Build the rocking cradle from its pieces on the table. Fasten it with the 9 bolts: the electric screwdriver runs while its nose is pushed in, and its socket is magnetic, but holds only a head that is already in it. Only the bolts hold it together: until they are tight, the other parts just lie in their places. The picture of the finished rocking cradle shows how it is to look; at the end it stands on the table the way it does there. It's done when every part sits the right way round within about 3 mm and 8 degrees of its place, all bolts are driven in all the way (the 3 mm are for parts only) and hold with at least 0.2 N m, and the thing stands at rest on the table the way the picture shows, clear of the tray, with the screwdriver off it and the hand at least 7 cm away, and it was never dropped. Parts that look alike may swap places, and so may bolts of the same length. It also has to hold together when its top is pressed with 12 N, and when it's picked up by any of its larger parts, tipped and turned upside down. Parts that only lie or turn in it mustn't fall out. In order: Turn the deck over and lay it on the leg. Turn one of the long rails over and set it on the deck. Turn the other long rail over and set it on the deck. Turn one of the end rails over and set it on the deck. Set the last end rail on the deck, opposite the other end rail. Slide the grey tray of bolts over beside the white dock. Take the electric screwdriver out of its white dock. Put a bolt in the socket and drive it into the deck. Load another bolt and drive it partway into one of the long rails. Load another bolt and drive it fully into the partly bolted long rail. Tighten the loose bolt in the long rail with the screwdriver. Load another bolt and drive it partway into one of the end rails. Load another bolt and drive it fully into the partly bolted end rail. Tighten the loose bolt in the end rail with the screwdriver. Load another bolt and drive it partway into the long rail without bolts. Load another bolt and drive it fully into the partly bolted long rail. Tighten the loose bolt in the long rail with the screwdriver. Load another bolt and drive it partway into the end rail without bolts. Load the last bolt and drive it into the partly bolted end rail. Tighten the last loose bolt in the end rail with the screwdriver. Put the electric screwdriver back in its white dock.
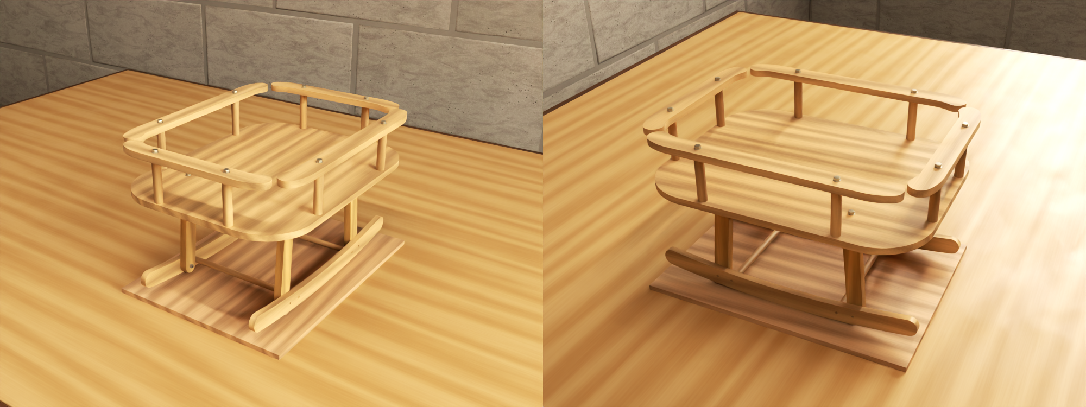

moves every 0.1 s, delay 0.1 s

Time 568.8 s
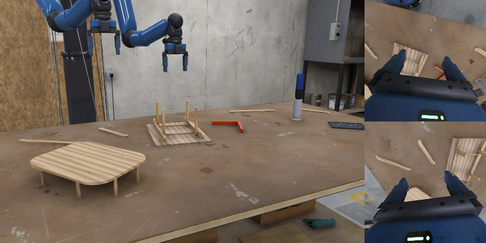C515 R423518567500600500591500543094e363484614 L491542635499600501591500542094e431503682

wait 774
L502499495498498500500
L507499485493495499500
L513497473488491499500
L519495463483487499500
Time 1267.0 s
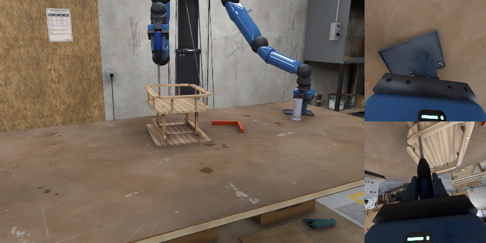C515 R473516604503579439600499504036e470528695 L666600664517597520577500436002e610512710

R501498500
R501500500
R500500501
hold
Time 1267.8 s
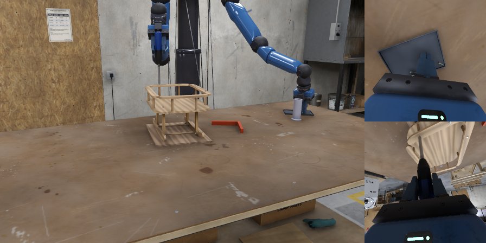C515 R473516604503578438600499504036e470528696 L666600664517597520577500436002e610512710

hold
hold
hold
hold
hold
R500500500
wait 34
L500496501
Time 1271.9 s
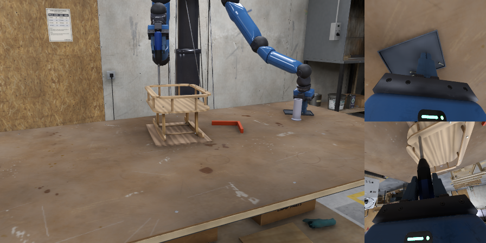C515 R473516604503578438600499504036e470528696 L666600664517597520577500436002e610512710

R500501500 L501488501
R500502501 L500477497499500500500
R500503501 L497469492498500501500
L489465486496502502500
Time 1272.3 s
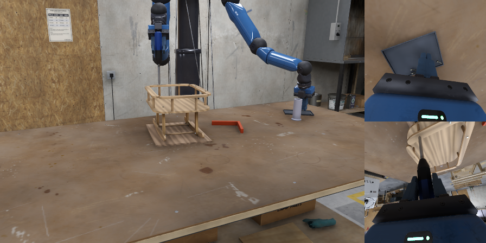C515 R474517604503578438600500504036e470528696 L666593663516597519577499436002e608515713

R499503500 L480464478493503502500
R499504499 L470469474491504503500
R500505499 L464475472490505504500
L461478472490505505500
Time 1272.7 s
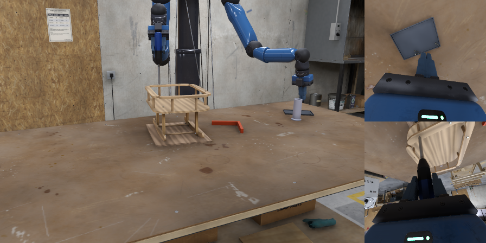C515 R473517604503578438600499504036e470528696 L657579654514599509575495434002e603519715

L458478472490506505500
L455478471489507505500
R499504500 L453479472489507506500
L454480473490508506500
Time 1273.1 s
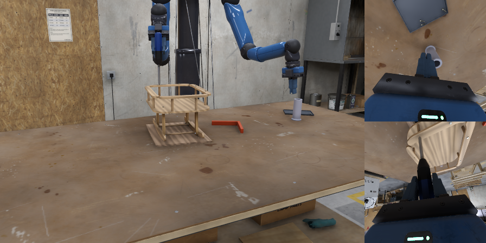C515 R474517604503578438600500504036e470528696 L639570642508599491569488428002e596522717

R500504500 L454482474490508507500
L455483473490508507500
L457483471490509507500
R500504499 L458484470490509507500
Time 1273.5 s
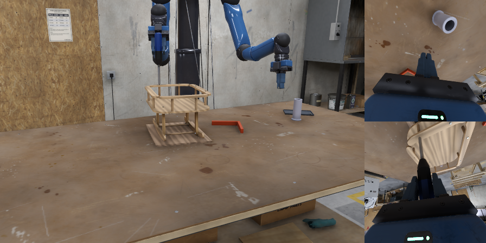C515 R474518604503578437600499504036e470529697 L617560628495596474560482422002e590523715

L457486471491508507500
R499504499 L455488470491508507500
R499505500 L454489469491508507500
L454489470492507508500
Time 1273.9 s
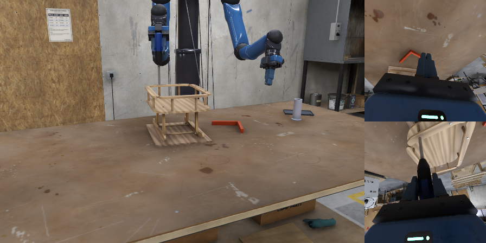C515 R473518604503578438600499504036e470529697 L597555615481591462552476418002e586521711

R499504499 L454489472493507508500
L456488473492506508500
L457487475492506509500
R499504499501500501500 L455486475493506509500
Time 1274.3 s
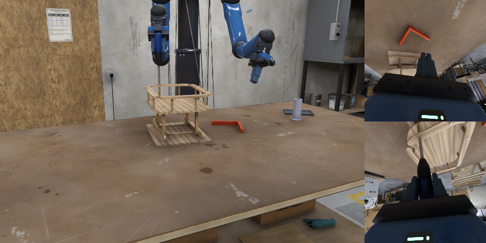C515 R473518604503578438600499504036e470529697 L577549602466583455546472416002e582518705

L452484475494505509500
R499504499 L451484475494504509500
L451485476494504509500
R499504500 L452483478495504509500
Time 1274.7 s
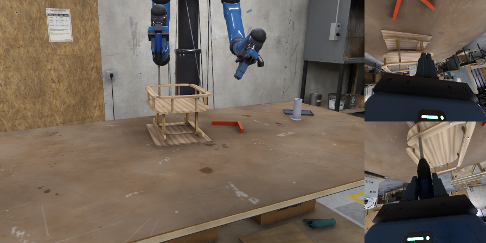C515 R474518604503578438600499504036e470529697 L556543591452572450543470415002e577513698

R500504500 L453481481496503509500
L455483482496502509500
R499505500 L459486482496502509500
L467488485497501508500
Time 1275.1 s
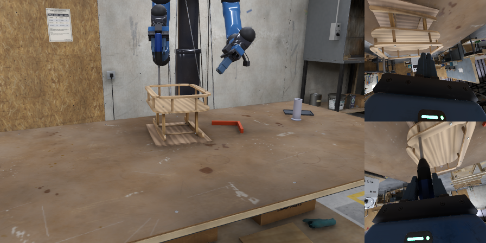C515 R474518604503578438600500504036e470529697 L535535582440561448543471415002e571506692

L475490490498500506500
L486495494
L495498497
R500504500
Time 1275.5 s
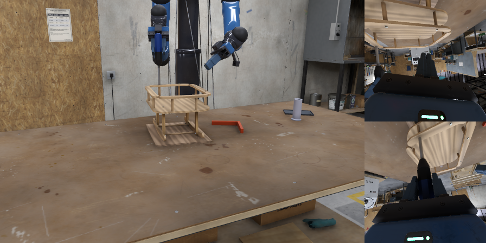C515 R473518604503578437600499504036e470529697 L526532578436556447545472415002e568504690

hold
hold
L500501500
hold
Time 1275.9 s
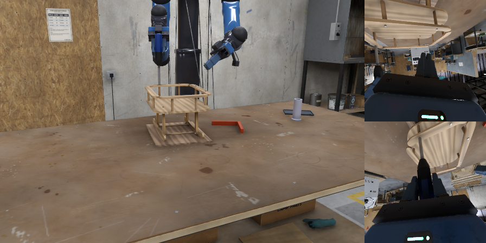C515 R474518604503578437600500504036e470529697 L526531578436556447545472415002e568504690

hold
hold
R500505500
hold
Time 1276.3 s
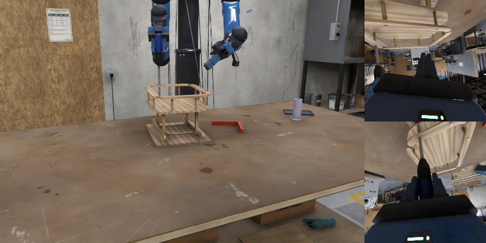C515 R474519604503578437600500504036e470529698 L526532578436556447545472415002e568504690

hold
hold
hold
hold
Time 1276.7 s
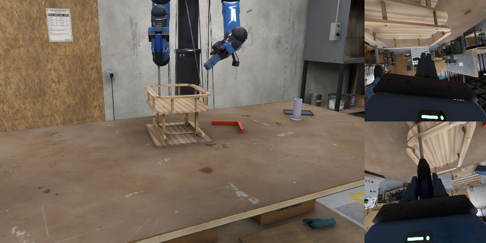C515 R474519604503578437600500505036e470529698 L526532578436556447545472415002e568504690

hold
hold
hold
hold
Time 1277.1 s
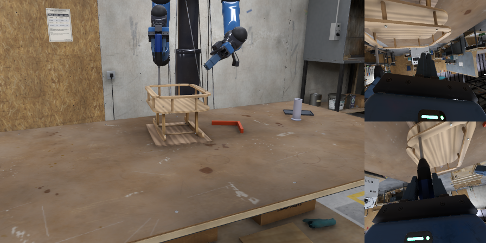C515 R474519604503578437600500504036e470529698 L526532578436556447545472415002e568504690

hold
R499503500501499500500
R499500500501496500500
R499497500501494500500
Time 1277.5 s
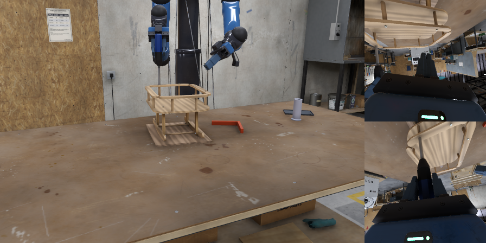C515 R474519604504578437600500506036e469529697 L526532578436556447545472415002e568504690

R500497500
R500497500
R500495501
R500493502
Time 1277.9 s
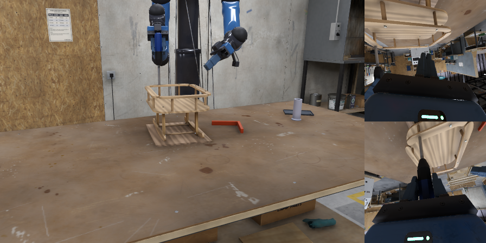C515 R474518603507579439599499510036e469528696 L526532578436556447545472415002e568504690

R500492502
R500494501
hold
R500498500
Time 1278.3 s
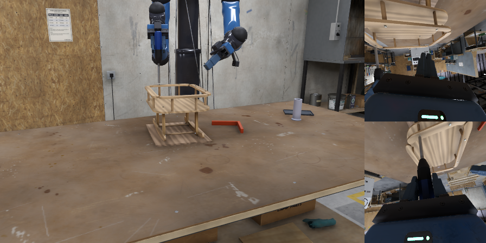C515 R474516604507579438599500510036e469528695 L526532578436556447545472415002e568504690

hold
hold
L500499501
hold
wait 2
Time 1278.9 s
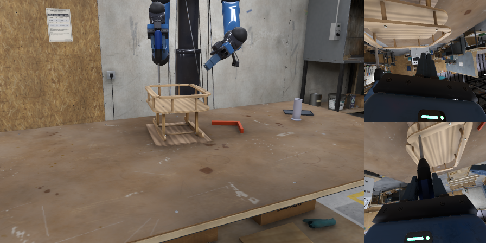C515 R474516604507579439599500510036e469528695 L526532578436556447545472415002e568504690

hold
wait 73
R501498501
R505492502500498500500
R512483504500495500500
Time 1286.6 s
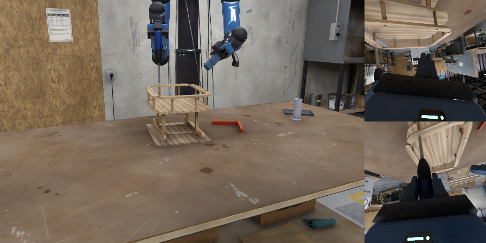C515 R474514604507579439599500511036e469527694 L526532578436556447545472415002e568504690

R526481507500490500500
R540485510500485500500
R544494511499484500500
R540504510499485500500
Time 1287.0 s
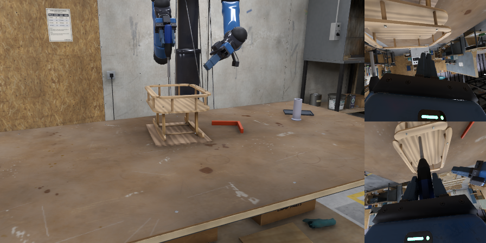C515 R490509607519579441595500531036e473526691 L526532578436556447545472415002e568504690

R526512507500490500500
R510514502500496500500
R502510501
R499503501
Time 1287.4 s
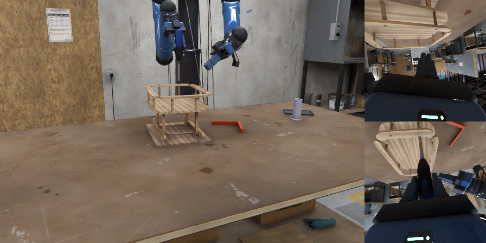C515 R497515609524579443592500539036e474528695 L526532578436556447545472415002e568504690

R500500501
hold
hold
R500499502
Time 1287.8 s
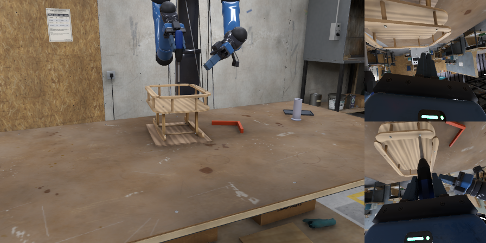C515 R497515609524579443592500539036e474528696 L526532578436556447545472415002e568504690

hold
hold
R500498500
hold
hold
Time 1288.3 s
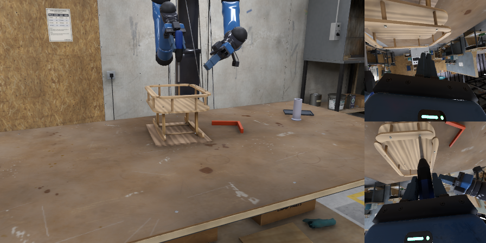C515 R497515609524579443592500539036e474528696 L526532578436556447545472415002e568504690

hold
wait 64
R500500501
R500502502
R500503502
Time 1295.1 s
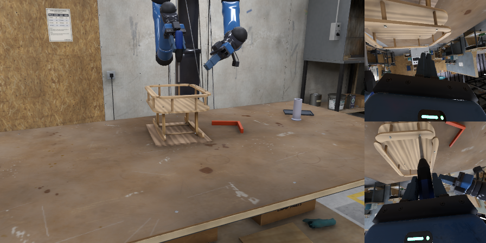C515 R497516609524579443592500539036e474528697 L526532578436556447545472415002e568504690

R501502501
R501501501
R500501501
R500502501
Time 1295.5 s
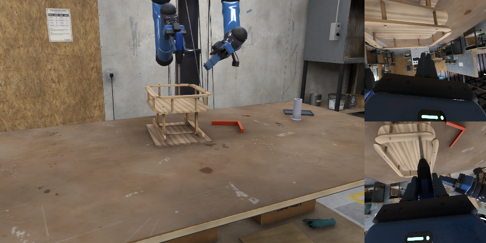C515 R497517609524579443592500539036e474529697 L526532578436556447545472415002e568504690

R499503501
R499504501
R499504501
R500505501
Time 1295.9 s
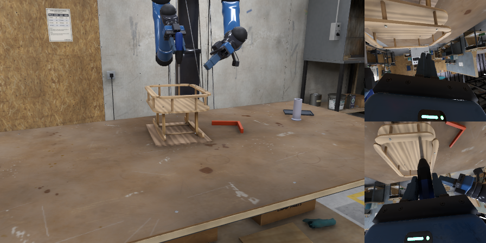C515 R497517610524578442592500539036e474529699 L526532578436556447545472415002e568504690

R500506501
hold
R500504500
hold
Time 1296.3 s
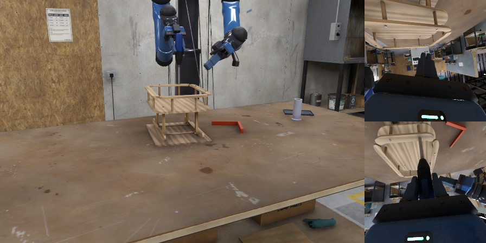C515 R497518610524578442592500539036e474529699 L526532578436556447545472415002e568504690

R500504500
hold
R500504500
hold
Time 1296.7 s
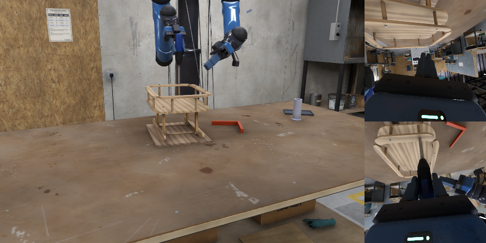C515 R497518610524578442592500539036e474529699 L526532578436556447545472415002e568504690

hold
R499504500
hold
R500505500
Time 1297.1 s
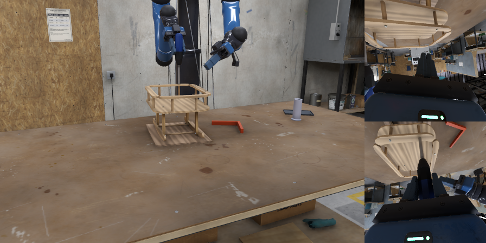C515 R497518610525578442592500539036e473530699 L526532578436556447545472415002e568504690

R500505500
hold
hold
hold
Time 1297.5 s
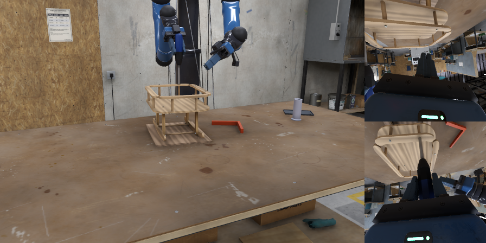C515 R497519610525578442592500539036e473530700 L526532578436556447545472415002e568504690

R500505500
hold
hold
hold
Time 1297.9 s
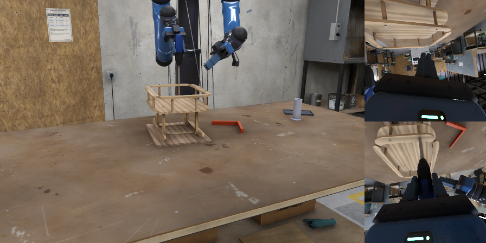C515 R497519610525578442592500539036e473530700 L526532578436556447545472415002e568504690

hold
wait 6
R500503501502498500500
R500499501502495500500
R500497501502494500500
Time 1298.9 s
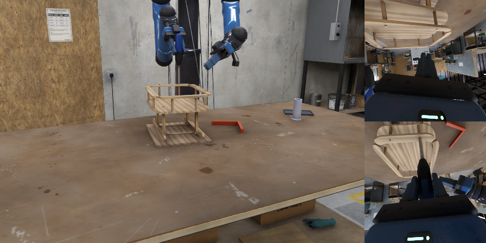C515 R497518610527578443591500542036e473529699 L526532578436556447545472415002e568504690

R501497501
R501496501
R500495502
R500493502500500500500
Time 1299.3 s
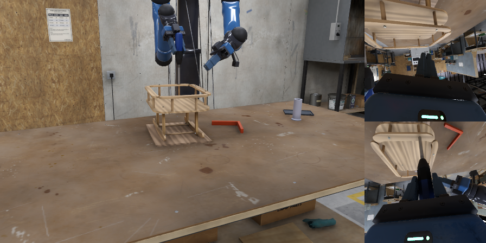C515 R497518609528579445589500545036e473529697 L526532578436556447545472415002e568504690

R500493502
R500495500
hold
hold
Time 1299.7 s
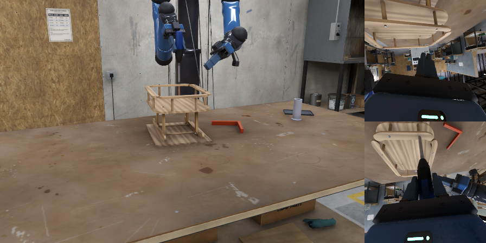C515 R497516610528579445589500545036e473528696 L526532578436556447545472415002e568504690

hold
hold
hold
hold
hold
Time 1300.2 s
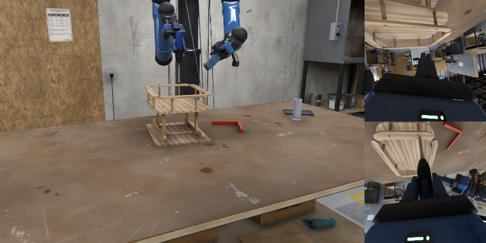C515 R497516609528579445589500545036e473528696 L526532578436556447545472415002e568504690

hold
hold
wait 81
R500493500 L500501500500498500500
R501483497499501498500 L500503500498492501500
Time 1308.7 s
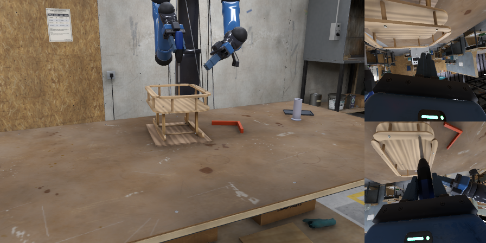C515 R497516609528579445589500545036e473528695 L526532578436556447545472416002e568504690

R503474491498504496500 L500503500496487501500
R506468481497507494500 L499500502495485502500
R509464474497508492500 L498495504495487503500
R510461472496509490500 L498490504496492502500
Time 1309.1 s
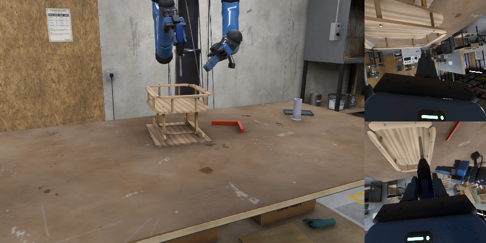C515 R499504603529575441592494538036e475522685 L525533578446551433561469427002e565513699

R512458471495509489500 L497489503498496501500
R514456471496509488500
R515464474496509488500
R516482479496507490500 L500500502
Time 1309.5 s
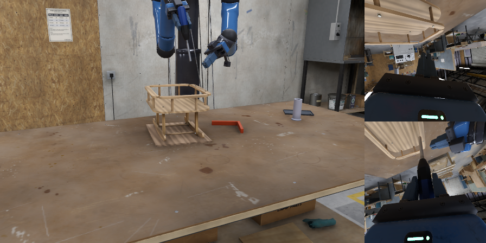C515 R505486590532566432595480526036e479513673 L525530579450549428566467432002e565514700

R515498485497505493500 L500499502
R509509493 L500498501
R504511498
R501506500
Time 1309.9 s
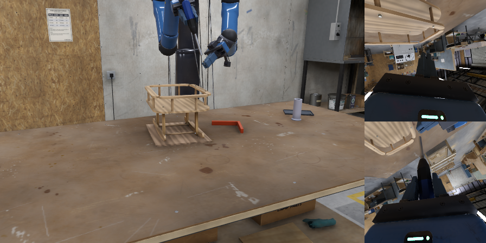C515 R510487584533562429594473520036e481514674 L525529579450549428566468432002e565514700

hold
hold
R500499501500500499500
R501500501
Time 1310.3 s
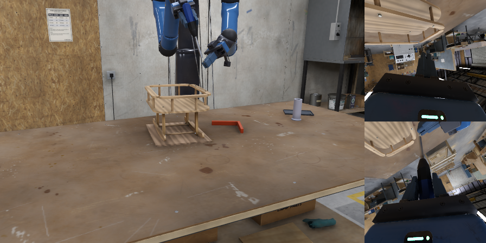C515 R510488583534562429594472520036e480514674 L525529579450549429566468432002e565514700

hold
hold
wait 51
L500499501499499500500
L499497501499497501500
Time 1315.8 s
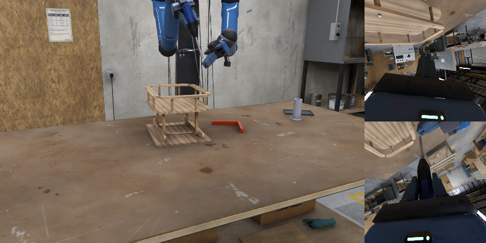C515 R510488583534562429594472520036e480514674 L525529579450548428566467432002e565514701

L498495502498494501500
L498495502497492501500
L498496502498493501500
L499497501498495501500
